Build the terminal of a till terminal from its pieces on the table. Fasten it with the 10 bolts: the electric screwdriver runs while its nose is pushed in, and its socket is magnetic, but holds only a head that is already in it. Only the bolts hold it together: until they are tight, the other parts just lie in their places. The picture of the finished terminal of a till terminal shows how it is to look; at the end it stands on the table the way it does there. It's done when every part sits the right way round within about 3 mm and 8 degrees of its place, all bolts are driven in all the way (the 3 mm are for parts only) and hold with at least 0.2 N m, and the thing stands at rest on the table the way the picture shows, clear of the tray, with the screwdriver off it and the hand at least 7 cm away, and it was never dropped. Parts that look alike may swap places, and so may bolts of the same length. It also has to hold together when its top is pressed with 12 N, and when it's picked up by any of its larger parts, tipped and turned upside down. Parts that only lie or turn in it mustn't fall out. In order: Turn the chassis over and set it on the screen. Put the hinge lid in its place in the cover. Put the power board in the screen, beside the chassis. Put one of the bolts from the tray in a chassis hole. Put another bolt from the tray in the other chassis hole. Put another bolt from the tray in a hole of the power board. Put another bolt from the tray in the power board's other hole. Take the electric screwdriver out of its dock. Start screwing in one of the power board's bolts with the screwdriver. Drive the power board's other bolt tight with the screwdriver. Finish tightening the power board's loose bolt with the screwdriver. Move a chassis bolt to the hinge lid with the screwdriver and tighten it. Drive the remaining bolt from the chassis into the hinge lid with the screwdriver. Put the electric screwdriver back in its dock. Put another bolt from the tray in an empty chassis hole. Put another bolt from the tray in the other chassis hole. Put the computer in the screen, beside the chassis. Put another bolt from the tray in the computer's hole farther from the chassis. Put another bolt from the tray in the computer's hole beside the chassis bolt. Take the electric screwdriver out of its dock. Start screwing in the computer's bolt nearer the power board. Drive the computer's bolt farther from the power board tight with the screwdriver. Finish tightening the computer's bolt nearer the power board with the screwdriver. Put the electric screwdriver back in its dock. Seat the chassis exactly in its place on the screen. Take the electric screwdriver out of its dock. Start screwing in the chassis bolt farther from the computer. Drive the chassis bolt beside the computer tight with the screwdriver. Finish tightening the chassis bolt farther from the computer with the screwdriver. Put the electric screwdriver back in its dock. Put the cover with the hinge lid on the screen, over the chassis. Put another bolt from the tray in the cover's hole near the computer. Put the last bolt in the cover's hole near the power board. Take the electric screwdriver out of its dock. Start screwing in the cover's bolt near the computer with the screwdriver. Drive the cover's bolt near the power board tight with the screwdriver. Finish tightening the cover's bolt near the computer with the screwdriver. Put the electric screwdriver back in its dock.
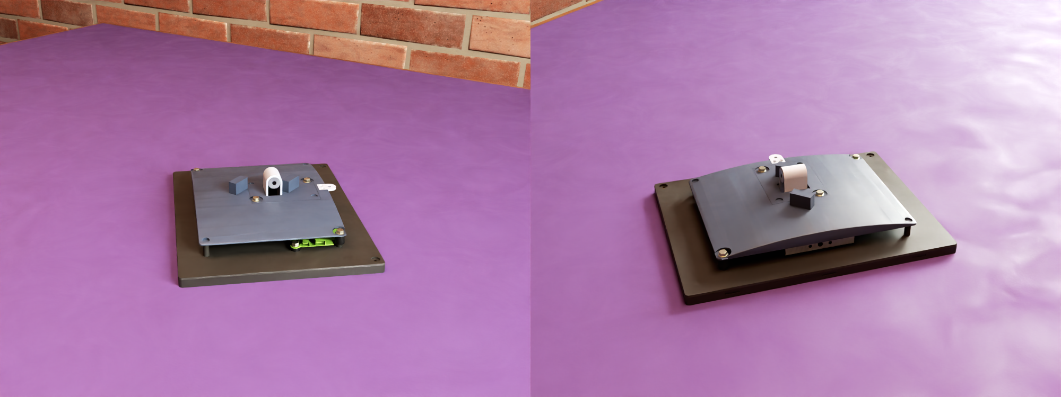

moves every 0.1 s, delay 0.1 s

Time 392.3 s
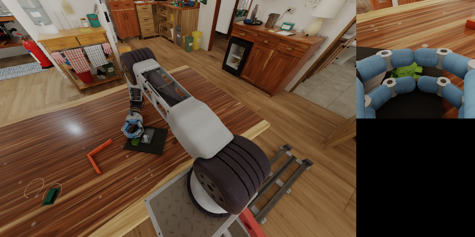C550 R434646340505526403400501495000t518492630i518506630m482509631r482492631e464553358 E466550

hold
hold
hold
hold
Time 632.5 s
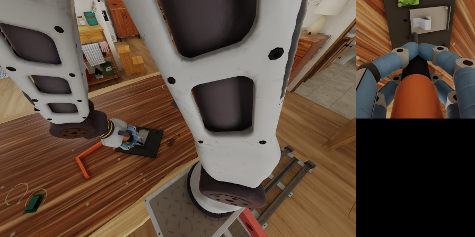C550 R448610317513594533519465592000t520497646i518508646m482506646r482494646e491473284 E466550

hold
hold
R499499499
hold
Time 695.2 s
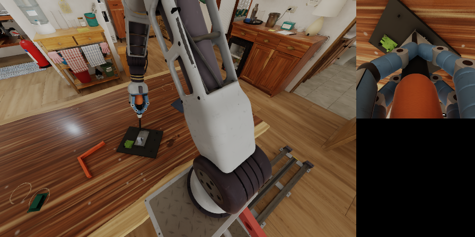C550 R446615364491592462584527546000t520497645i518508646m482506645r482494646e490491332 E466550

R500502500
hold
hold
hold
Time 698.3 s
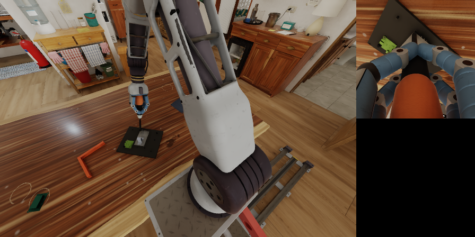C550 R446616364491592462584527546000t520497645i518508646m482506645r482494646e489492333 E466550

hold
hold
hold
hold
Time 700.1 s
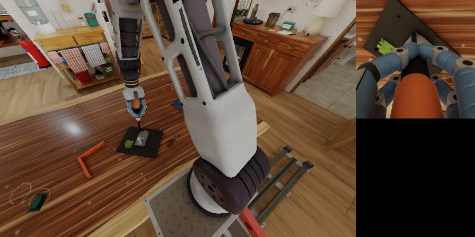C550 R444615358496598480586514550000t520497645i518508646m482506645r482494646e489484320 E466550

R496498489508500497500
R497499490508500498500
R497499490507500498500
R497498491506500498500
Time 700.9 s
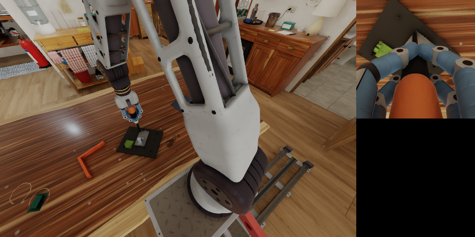C550 R442614351502600499586499551000t520497645i518508646m482506645r482494646e488480310 E466550

R500499499501500500500
hold
hold
hold
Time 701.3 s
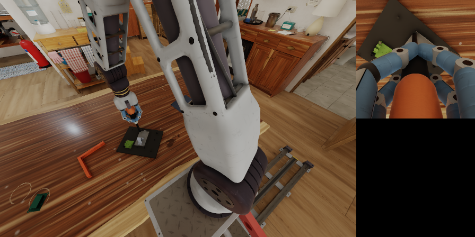C550 R442614351502600500586498551000t520497645i518508646m482506645r482494646e488480310 E466550

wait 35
R500498499
R500495499
R500494500e500495499
hold
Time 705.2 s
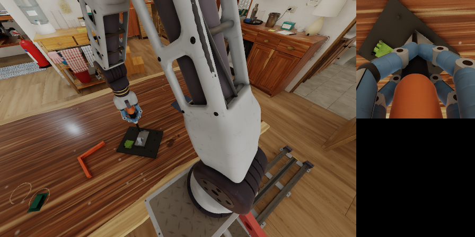C550 R442613351502600500586498551000t520497645i518508646m482506645r482494646e488480309 E466550

hold
hold
hold
hold
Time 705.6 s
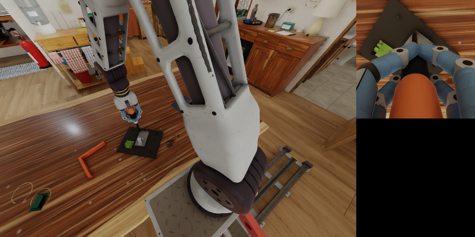C550 R442614351502600500586498551000t520497645i518508646m482506645r482494646e487480310 E466550

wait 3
R500498500
R501493499
R501487499e501489497
R500485500e500486498
R499489501
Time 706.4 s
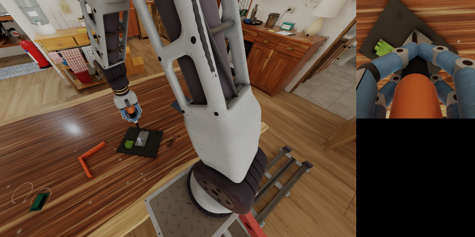C550 R442613352502600500586498551000t520497645i518508646m482506645r482494646e488479310 E466550

hold
hold
hold
R500499500
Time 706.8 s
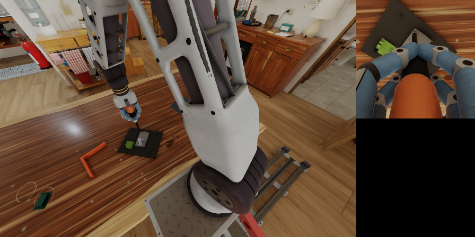C550 R441614353502600500586498551000t520497645i518508646m482506645r482494646e487481311 E466550

hold
hold
hold
hold
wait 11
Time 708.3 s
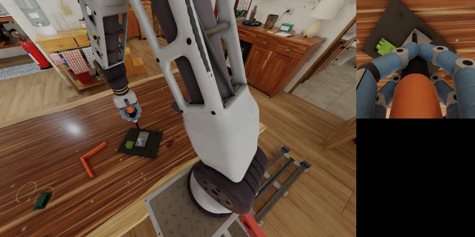C550 R441614353502600500586498551000t520497645i518508646m482506645r482494646e487481311 E466550

hold
hold
hold
hold
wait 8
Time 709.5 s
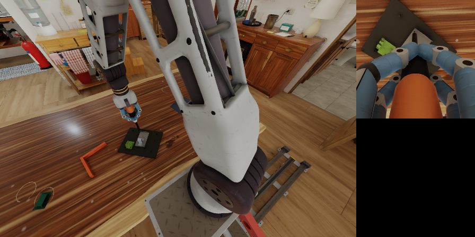C550 R441614353502600500586498551000t520497645i518508646m482506645r482494646e487481311 E466550

hold
hold
hold
hold
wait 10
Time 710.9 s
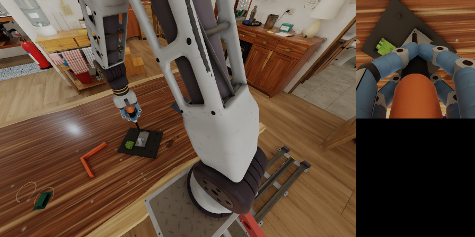C550 R441614353502600500586498551000t520497645i518508646m482506645r482494646e487481311 E466550

hold
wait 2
R502499501
R506499504
R513499510
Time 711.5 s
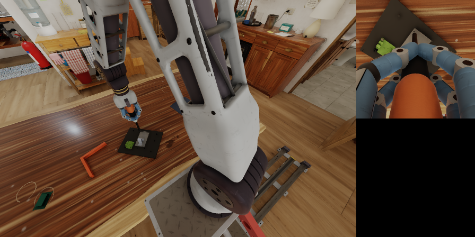C550 R442614353502600500586498551000t520497645i518508646m482506645r482494646e488481311 E466550

R523498518500501500500
R532496525500502500500
R538496529500504500500
R542496531500506499500
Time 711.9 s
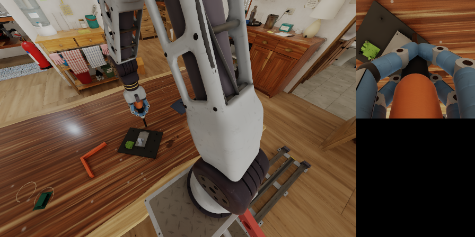C550 R454613363502600500587499549000t520497645i518508646m482506645r482494646e494480315 E466550

R545496532501508499500
R545495532501509500500
R544496531500511500500
R543497531500512500500
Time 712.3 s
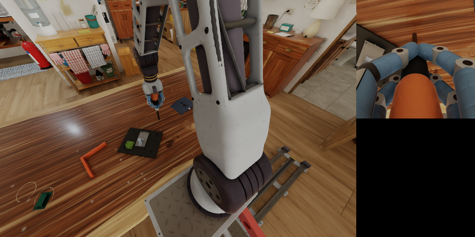C550 R473611376502600499593499537000t520497645i518508646m482506645r482494646e503479320 E466550

R542496530500512500500
R542494531500512499500
R542493533500512499500
R542494533500512500500
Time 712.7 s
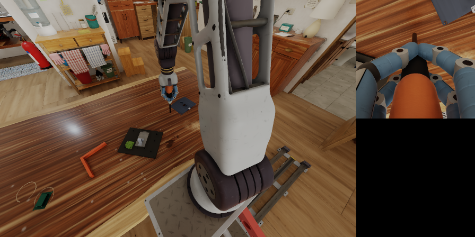C550 R491610389502600499598499520000t520497645i518508646m482506645r482494646e511481326 E466550

R542494532501511500500
R542496530501509500500
R542498529500507499500
R541501528500505499500
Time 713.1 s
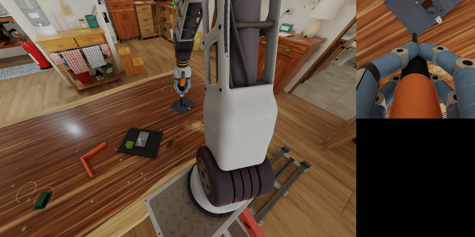C550 R508608402501600499600499506000t520497645i518508646m482506645r482494646e519483332 E466550

R535504524
R526507518
R513510509
R505509503
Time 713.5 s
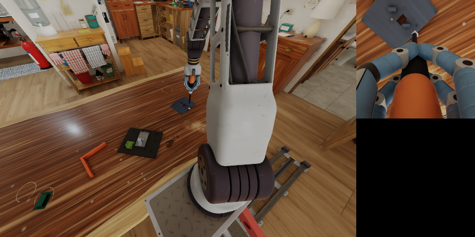C550 R519611410501600499600499504000t520497645i518508646m482506645r482494646e523487339 E466550

hold
hold
hold
R500499500500501500500
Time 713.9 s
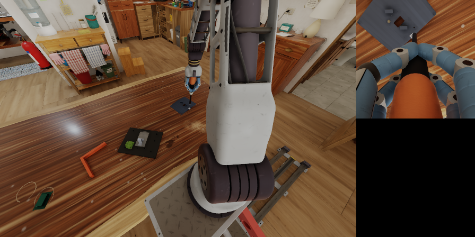C550 R520613409502600499600499504000t520497645i518508646m482506645r482494646e523488339 E466550

hold
hold
hold
hold
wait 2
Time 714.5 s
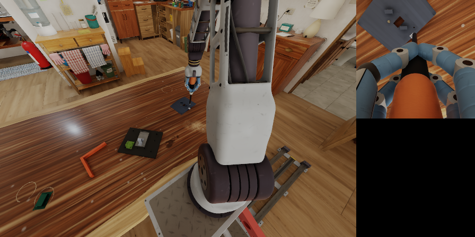C550 R520613410501600499600499504000t520497645i518508646m482506645r482494646e523488339 E466550

hold
hold
hold
hold
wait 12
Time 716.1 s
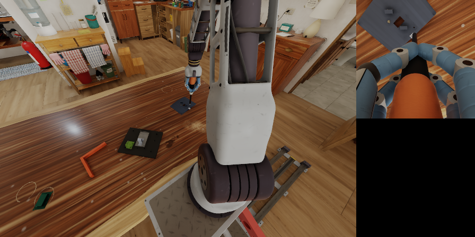C550 R520613410501600499600499504000t520497645i518508646m482506645r482494646e523488339 E466550

hold
hold
R499499502
R499498504
R500498505
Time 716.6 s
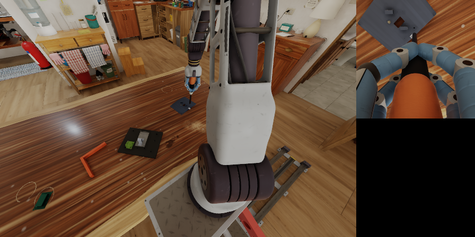C550 R519613410501600499600499504000t520497645i518508646m482506645r482494646e523488340 E466550

R501498505
hold
R500499501
hold
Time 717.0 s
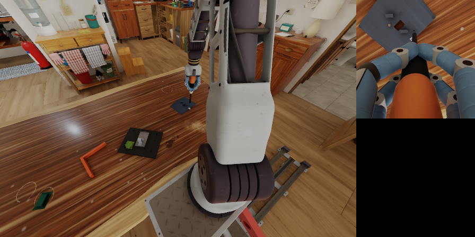C550 R520612412501600499600499503000t520497645i518508646m482506645r482494646e523489340 E466550

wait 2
R500500500
R499502501
R499504501
R499506501
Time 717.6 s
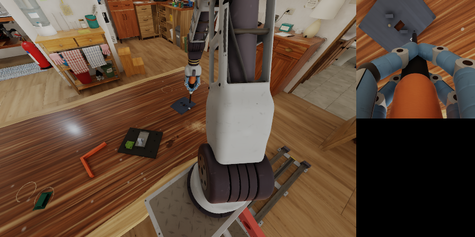C550 R519613412501600499600499504000t520497645i518508646m482506645r482494646e523489341 E466550

R500508500e499508501
R500509500
R500508500e499509499
R501503499
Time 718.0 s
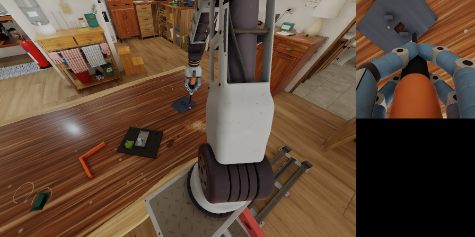C550 R520613411501600499600499503000t520497645i518508646m482506645r482494646e523489341 E466550

R500504500
hold
hold
hold
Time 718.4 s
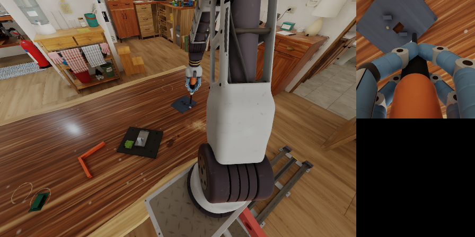C550 R521614410501600499600499503000t520497645i518508646m482506645r482494646e524489340 E466550

hold
hold
hold
hold
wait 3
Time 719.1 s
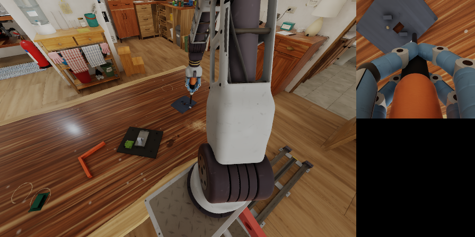C550 R521614410501600499600499504000t520497645i518508646m482506645r482494646e524489340 E466550

hold
hold
hold
hold
R500499499
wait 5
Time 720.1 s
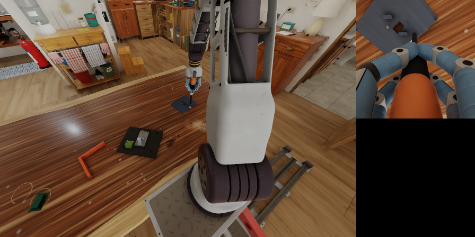C550 R521614410501600499600499504000t520497645i518508646m482506645r482494646e524489340 E466550

hold
hold
hold
hold
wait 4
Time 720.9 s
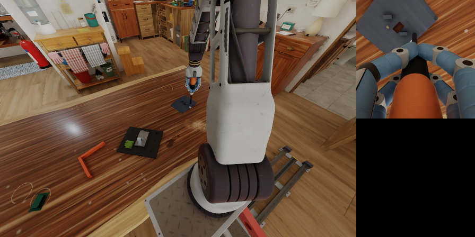C550 R521614410501600499600499504000t520497645i518508646m482506645r482494646e524489340 E466550

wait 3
R500500500
R500501500
R500502500
hold
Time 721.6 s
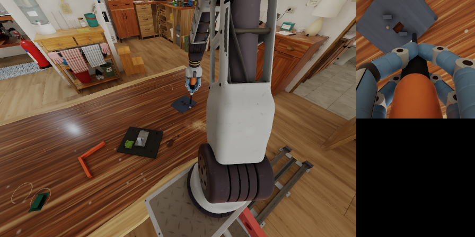C550 R521614410501600499600499504000t520497645i518508646m482506645r482494646e524489341 E466550

hold
hold
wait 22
R500502500
R500504500
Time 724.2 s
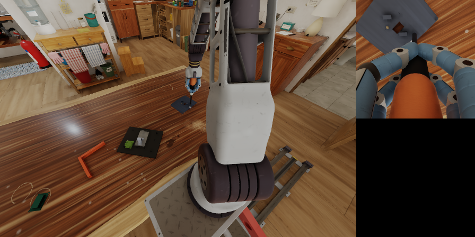C550 R521615410501600499600499504000t520497645i518508646m482506645r482494646e524489341 E466550

hold
hold
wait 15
R500500500
R500502500
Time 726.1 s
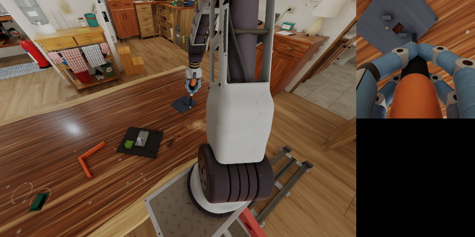C550 R521616410501600499600499504000t520497645i518508646m482506645r482494646e524490341 E466550

R500504500
R500503499
hold
hold
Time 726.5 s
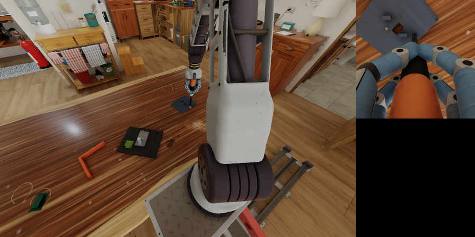C550 R521617410501600499600499504000t520498645i518508646m482506645r482494646e524490342 E466550

hold
hold
hold
hold
R500502500
hold
hold
R500501499
hold
hold
R500502500
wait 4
R500503500
hold
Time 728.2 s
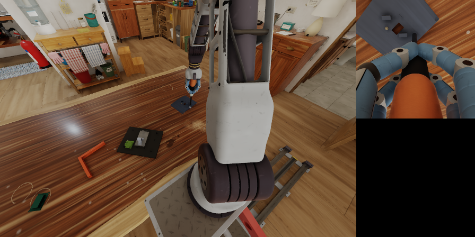C550 R521617410501600499600499504000t520498645i518508646m482506645r482494646e524490342 E466550

R500503499
hold
hold
hold
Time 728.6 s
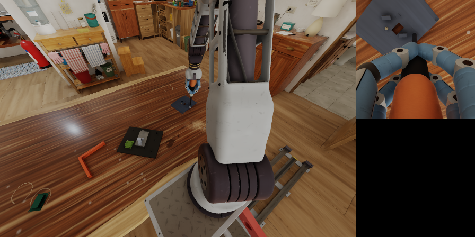C550 R521617410501600499600499504000t520498645i518508646m482506645r482494646e524490342 E466550

hold
hold
hold
hold
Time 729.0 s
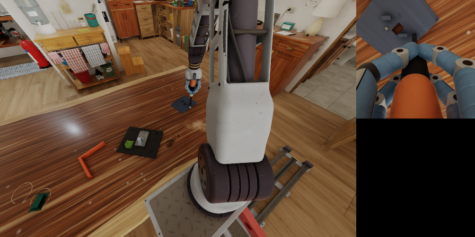C550 R521617410501600499600499504000t520498645i518508646m482506645r482494646e524490342 E466550

hold
hold
hold
hold
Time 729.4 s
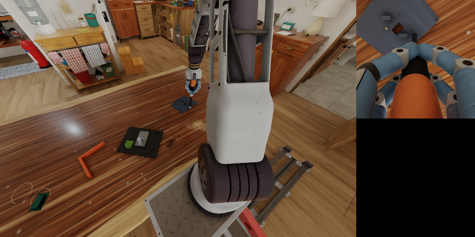C550 R521617410501600499600499504000t520498645i518508646m482506645r482494646e524490342 E466550

hold
hold
hold
hold
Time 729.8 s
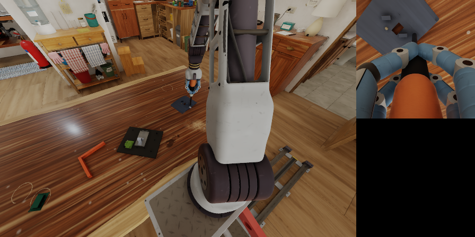C550 R521617410501600499600499504000t520498645i518508646m482505645r482494646e524490342 E466550

R500503500
R500507500
R500511500e499510502
R500511500
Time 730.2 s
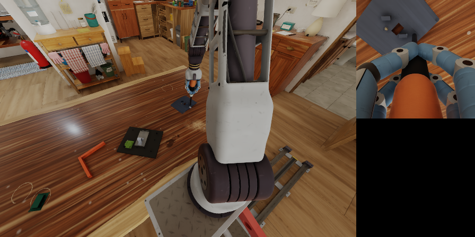C550 R521617410501600499600499504000t520498645i518508646m482505645r482494645e524490342 E466550

R500510499
hold
hold
hold
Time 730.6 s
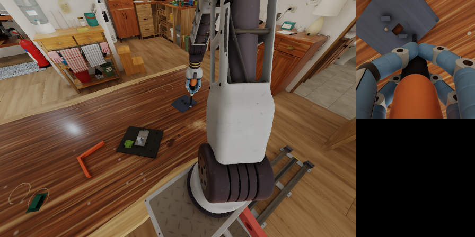C550 R521616410501600499600499504000t520498645i518508646m482505645r482494645e524489341 E466550

hold
hold
hold
hold
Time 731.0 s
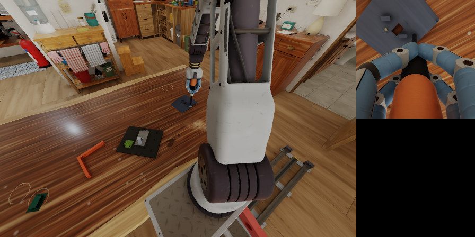C550 R521616410501600499600499504000t520498645i518508646m482505645r482494645e524489341 E466550

hold
hold
hold
hold
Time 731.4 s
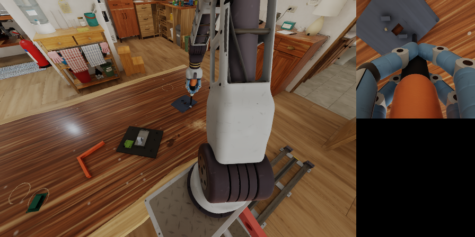C550 R521616410501600499600499504000t520498645i518508646m482505645r482494645e524489341 E466550

hold
hold
hold
hold
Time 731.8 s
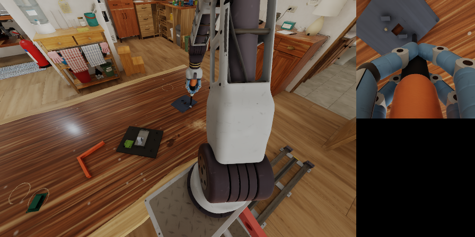C550 R521616410501600499600499504000t520498645i518508646m482505645r482494645e524489341 E466550

hold
hold
hold
hold
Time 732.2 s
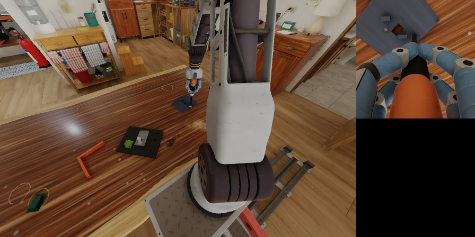C550 R521616410501600499600499504000t520498645i518508646m482505645r482494645e524489341 E466550

hold
hold
hold
hold
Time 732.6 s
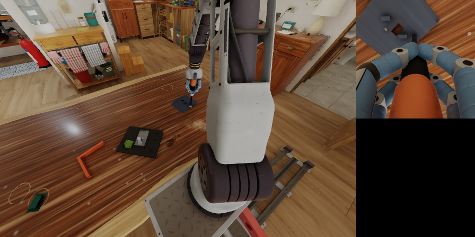C550 R521616410501600499600499504000t520497645i518508646m482506645r482494645e524489341 E466550

hold
hold
hold
hold
hold
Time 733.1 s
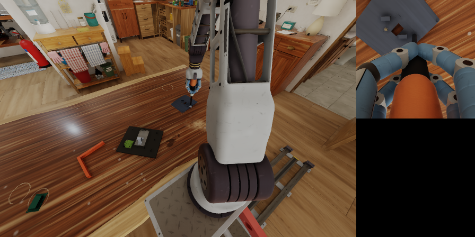C550 R521616410501600499600499504000t520497645i518508646m482506645r482494645e524489341 E466550

hold
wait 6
R500505499
R501501498
R500497499e501496501
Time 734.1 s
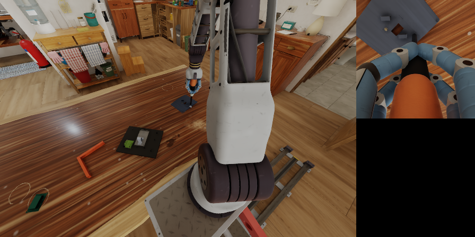C550 R521616409501600499600499504000t520497645i518508646m482506645r482494645e524489341 E466550

hold
hold
hold
R500500500
